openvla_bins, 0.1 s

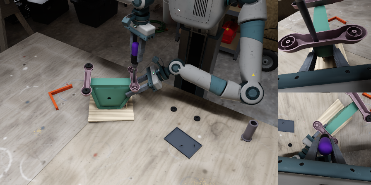R -12 -153 1082, -10 72 69, -68 -55 48, 33. L -51 -11 1235, -86 41 30, -8 -70 71, 47. Base. Camera 976, 0 -72 -70

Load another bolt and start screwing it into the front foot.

128 127 128 128 118 118 46 128 128 128 128 128 128 73 128 128 128
